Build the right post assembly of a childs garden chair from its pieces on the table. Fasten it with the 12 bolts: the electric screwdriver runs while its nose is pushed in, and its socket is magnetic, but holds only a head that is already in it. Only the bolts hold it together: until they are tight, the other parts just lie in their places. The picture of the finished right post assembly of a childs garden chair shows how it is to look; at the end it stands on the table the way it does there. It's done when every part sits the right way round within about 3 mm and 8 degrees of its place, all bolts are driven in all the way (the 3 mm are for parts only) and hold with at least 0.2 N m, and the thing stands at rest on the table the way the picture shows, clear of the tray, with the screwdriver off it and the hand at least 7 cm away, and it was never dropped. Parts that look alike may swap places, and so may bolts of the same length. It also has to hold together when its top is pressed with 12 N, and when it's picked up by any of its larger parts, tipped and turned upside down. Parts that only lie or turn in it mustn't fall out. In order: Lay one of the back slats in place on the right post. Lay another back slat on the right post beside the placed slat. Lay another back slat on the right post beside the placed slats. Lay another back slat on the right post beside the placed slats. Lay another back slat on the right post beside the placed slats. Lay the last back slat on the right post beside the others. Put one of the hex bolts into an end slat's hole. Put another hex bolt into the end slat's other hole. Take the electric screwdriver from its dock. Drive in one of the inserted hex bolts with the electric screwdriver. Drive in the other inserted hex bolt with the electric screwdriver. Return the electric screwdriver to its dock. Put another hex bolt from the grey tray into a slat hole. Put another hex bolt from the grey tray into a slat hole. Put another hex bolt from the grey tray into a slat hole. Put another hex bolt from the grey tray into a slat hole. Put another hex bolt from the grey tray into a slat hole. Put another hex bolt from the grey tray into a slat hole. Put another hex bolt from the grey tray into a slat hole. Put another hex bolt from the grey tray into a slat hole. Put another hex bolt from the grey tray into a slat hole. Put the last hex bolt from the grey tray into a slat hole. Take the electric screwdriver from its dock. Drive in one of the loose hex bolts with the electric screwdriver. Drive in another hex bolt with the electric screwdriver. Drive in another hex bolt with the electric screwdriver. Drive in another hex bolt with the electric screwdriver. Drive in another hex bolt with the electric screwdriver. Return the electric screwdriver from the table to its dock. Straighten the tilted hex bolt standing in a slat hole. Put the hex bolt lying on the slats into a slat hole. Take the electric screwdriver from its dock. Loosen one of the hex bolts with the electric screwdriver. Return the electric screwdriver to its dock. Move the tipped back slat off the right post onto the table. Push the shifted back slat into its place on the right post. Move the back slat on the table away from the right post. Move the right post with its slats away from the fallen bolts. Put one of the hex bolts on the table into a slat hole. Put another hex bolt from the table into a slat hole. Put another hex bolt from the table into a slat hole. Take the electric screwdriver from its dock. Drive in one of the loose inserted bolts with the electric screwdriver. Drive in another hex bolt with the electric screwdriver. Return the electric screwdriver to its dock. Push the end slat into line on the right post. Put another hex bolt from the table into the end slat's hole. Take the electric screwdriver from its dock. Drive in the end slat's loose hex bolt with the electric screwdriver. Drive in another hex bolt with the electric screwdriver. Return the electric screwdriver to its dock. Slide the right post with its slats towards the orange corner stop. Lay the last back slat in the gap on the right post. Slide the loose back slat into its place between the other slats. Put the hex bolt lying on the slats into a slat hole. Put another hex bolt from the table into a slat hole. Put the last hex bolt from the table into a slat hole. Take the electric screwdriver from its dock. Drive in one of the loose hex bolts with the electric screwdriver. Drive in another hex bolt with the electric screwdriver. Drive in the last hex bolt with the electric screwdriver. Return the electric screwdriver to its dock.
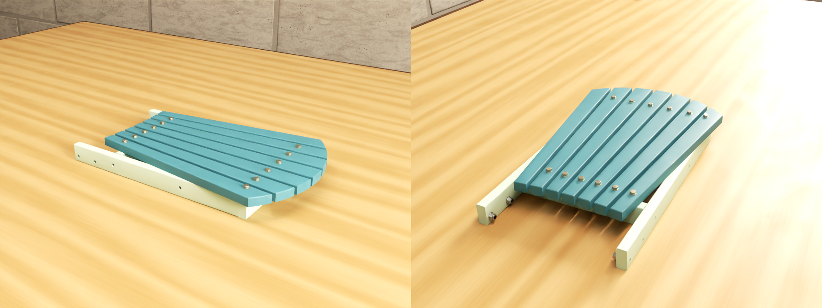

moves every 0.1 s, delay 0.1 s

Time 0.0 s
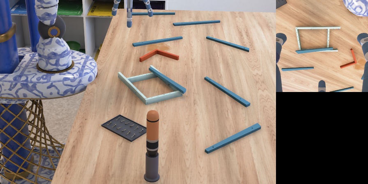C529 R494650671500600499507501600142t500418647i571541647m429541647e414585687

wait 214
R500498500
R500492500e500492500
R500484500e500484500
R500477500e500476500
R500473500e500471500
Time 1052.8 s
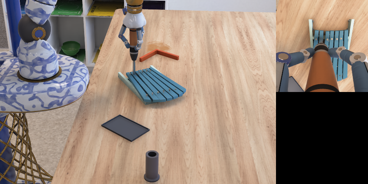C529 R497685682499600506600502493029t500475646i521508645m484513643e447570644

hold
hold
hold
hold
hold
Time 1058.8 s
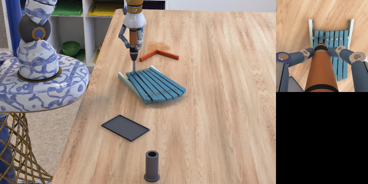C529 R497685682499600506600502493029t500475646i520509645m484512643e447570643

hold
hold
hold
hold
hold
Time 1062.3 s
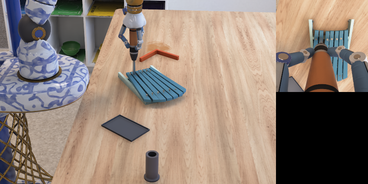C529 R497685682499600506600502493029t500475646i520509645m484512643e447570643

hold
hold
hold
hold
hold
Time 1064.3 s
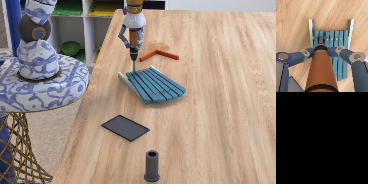C529 R497685682499600506600502493029t500475646i520509645m484512643e447570643

hold
hold
hold
hold
hold
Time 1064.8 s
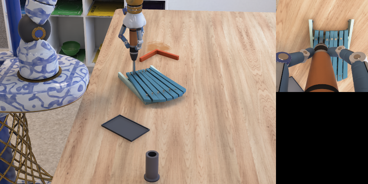C529 R497685682499600506600502493029t500475646i520509645m484512643e447570643

hold
hold
hold
hold
hold
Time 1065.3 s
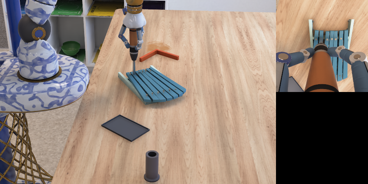C529 R497685682499600506600502493029t500475646i520509645m484512643e447570643

hold
hold
hold
hold
hold
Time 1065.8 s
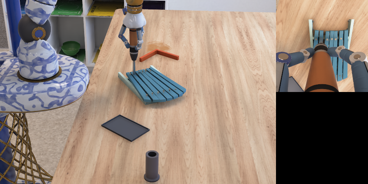C529 R497685682499600506600502493029t500475646i520509645m484512643e447570643

hold
hold
hold
hold
hold
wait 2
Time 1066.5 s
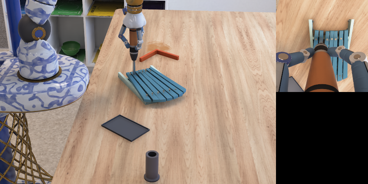C529 R497685682499600506600502493029t500475646i520509645m484512643e447570643

hold
hold
hold
hold
hold
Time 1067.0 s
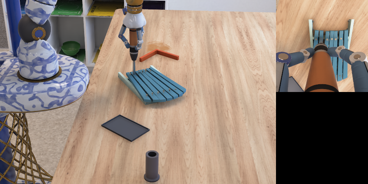C529 R497685682499600506600502493029t500475646i520509645m484512643e447570643

hold
hold
R500512500
R500508500
R499503499501500500500
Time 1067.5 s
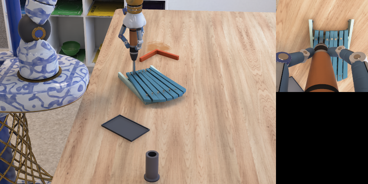C529 R497685682499600506600502493029t500475646i520509645m484512643e447570643

R495501493506500497500
R491499486510500494500
R489500483513500492500
R489503483513500492500m520486487
R489505483513500492500
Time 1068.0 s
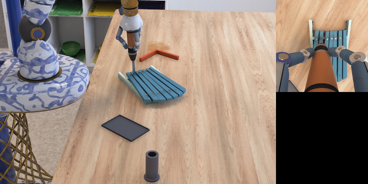C529 R495684678505598518600496493029t500476645i520509645m483512644e441567636

R490504484512500493500
R494503489508500496500
R498500495
R500496499i475487484
R500492501499500501500
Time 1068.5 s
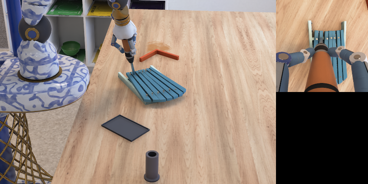C529 R492686672514593535599489491029t500475646i520509645m483512644e436564628

R502488506495500503500
R505486511490500506500
R506489511487500508500
R505493509487500508500
R504495509487500508500
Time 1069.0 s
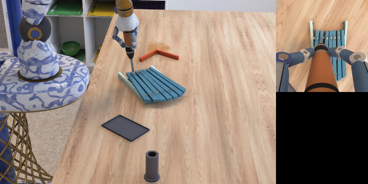C529 R493681675507597523600494493029t500475646i520509645m483512644e436564632

R503497509487500507500
R502498505492500505500
R501499502497500502500
hold
Rm521487487
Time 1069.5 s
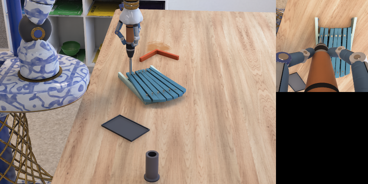C529 R494680678498600506600503493029t500475646i520509645m483512644e441567638

hold
hold
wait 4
Ri476486484
hold
hold
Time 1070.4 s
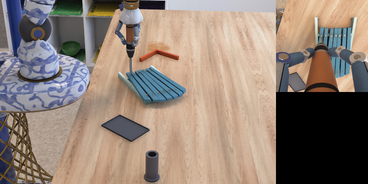C529 R494680678498600506600502493029t500475646i520509645m483512644e441567638

hold
hold
hold
Rm521486486
hold
hold
hold
hold
hold
hold
hold
hold
hold
hold
hold
hold
hold
hold
Ri476486485
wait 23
R499499500
R498500503
R498501506
R499502505
R500502503
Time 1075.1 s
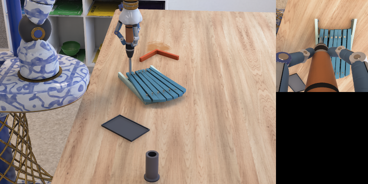C529 R493681680498600506600502493029t500475646i520509645m484512644e442567639

hold
R500500500
hold
R500500499
hold
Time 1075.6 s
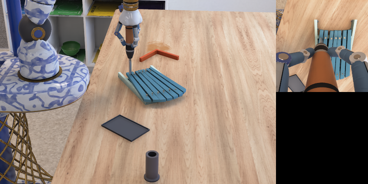C529 R493682680498600506600502493029t500475646i520509645m484512644e443568639

hold
hold
hold
hold
R499499500
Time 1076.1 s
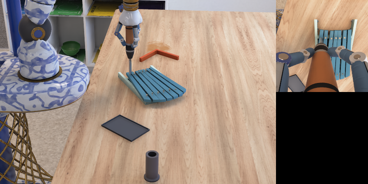C529 R493682680498600506600502493029t500475646i520509645m484512644e443568639

R499501500
R500504500m521485486
R500505500
R500505500i475487485
hold
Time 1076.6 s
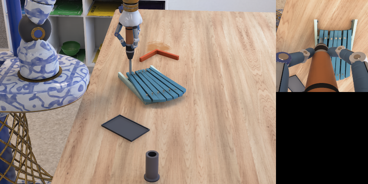C529 R493683680498600506600502493029t500476645i520509645m484512644e443568640

R499505499
R499505499t500520491
R499505499
R499505500
R498506500
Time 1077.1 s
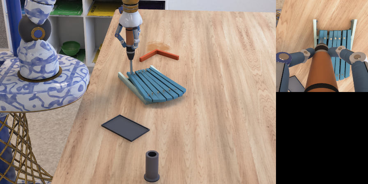C529 R493683680499600507600501493029t500476646i520509645m484513644e443568640

hold
R499506499
R499507499
hold
Rm520484486
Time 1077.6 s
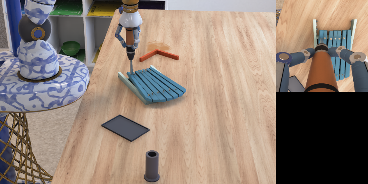C529 R493684680499600507600501493029t500476646i520509645m484513644e443568640

hold
hold
hold
hold
R498503499
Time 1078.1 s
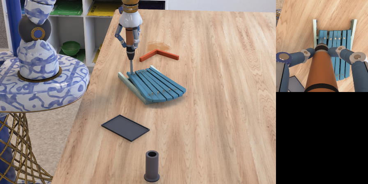C529 R493684680499600507600501493029t500476646i520509645m484513644e443568640

R498499500
R499496500
R499494499
R499496499i475486484
R499497500
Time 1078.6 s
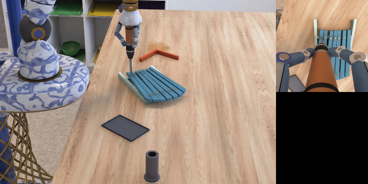C529 R493682680499600506600502493029t500476646i520509645m483512644e442568639

Rt500520490
hold
hold
hold
hold
